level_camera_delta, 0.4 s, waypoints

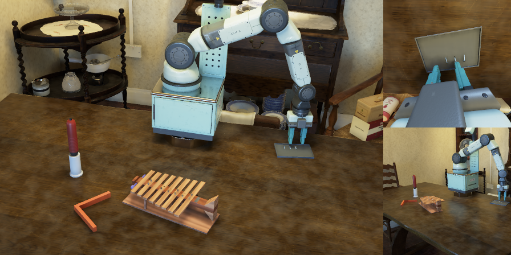R 465 1036 1658, 1 100 -5, -100 1 -3, 38. Camera 1072, 2 51 86, 100 -4 0

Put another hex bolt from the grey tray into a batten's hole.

R500510498500500500473
